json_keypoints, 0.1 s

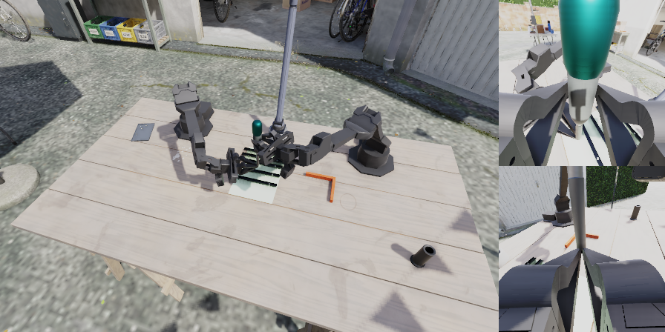R 416 -5 948, -39 87 -29, 91 41 -1, 2. L 412 4 1082, -44 -86 -25, -89 45 1, 29. Camera 1066 196 1683, -64 -22 -73, -29 96 -3
{"right": {"points": [463.3, -109.1, 982.5, 406.1, -9.0, 947.7, 425.8, -0.1, 947.5]}, "left": {"points": [464.8, 107.2, 1112.2, 390.1, 15.0, 1081.9, 433.7, -7.2, 1081.5]}}

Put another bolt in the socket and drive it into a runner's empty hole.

{"right": {"points": [459.1, -110.9, 983.4, 406.7, -8.2, 948.6, 425.2, -0.7, 948.4]}, "left": {"points": [460.8, 109.9, 1113.0, 394.4, 12.6, 1082.7, 429.8, -3.7, 1082.5]}}
